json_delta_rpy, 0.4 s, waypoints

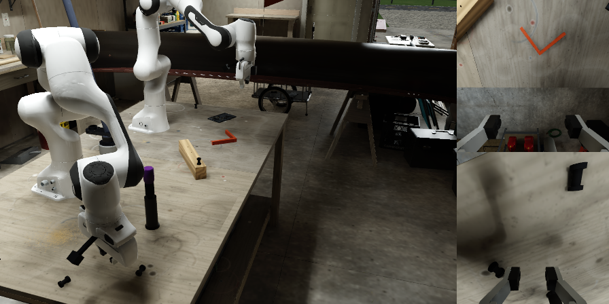R 461 -732 826, -12 14 -98, -93 33 16, 31. L 569 283 1072, 0 0 -100, 0 100 0, 80. Camera 1007 -1458 1511, -26 88 -40, 96 29 2

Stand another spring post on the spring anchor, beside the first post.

{"right": {"position": {"x": -97.8, "y": -86.7, "z": -18.1}, "rotation": {"roll": 5.9, "pitch": -11.9, "yaw": 4.8}}, "left": {"position": {"x": 0.0, "y": 0.2, "z": 0.1}}}
